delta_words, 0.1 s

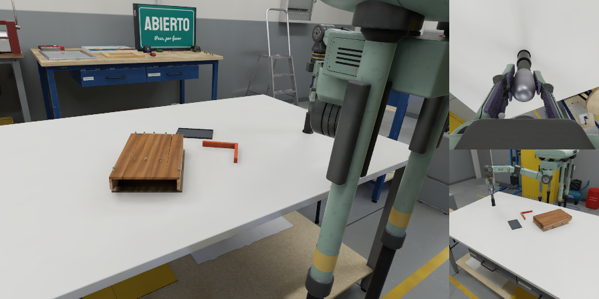R 390 299 1288, 0 100 0, -9 0 100, 34. Base. Camera 460, 2 40 92, 100 -5 0

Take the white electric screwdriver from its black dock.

R close 21 B500500500
